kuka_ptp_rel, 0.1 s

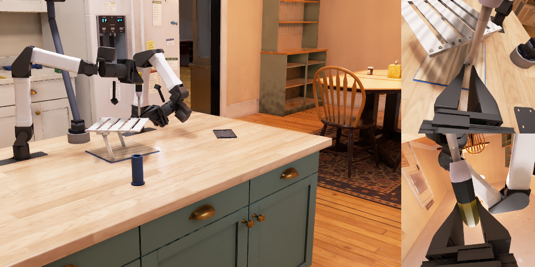R joints 57 3 103 -9 57 -4, 255 165 287, 0 99 -11, -100 0 0, 27. L joints -15 7 134 75 26 50, 257 178 134, -3 -93 -36, -100 4 -2, 12. Camera 1772 -1031 548, -67 70 -25, 72 69 0

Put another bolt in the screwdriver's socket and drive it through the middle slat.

R: PTP_REL {A1 0.56, A2 -0.86, A3 0.08, A4 1.05, A5 1.93, A6 0.43}
R: GRIP(17.5)
L: PTP_REL {A1 0.48, A2 -1.03, A3 -2.73, A4 1.71, A5 2.21, A6 1.85}
